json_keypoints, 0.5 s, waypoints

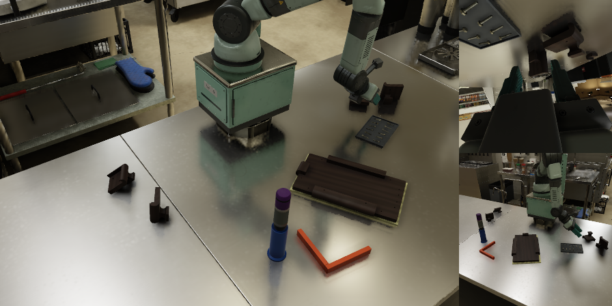R 220 362 86, -15 73 -67, -98 -18 2, 48. Camera 972 -709 882, -63 42 -65, 56 83 0
{"arm": {"points": [237.2, 274.6, 166.5, 253.2, 367.7, 85.1, 186.0, 355.5, 86.5]}}

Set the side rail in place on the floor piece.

{"arm": {"points": [149.4, 431.1, 159.5, 120.5, 523.3, 79.6, 63.4, 478.8, 81.8]}}
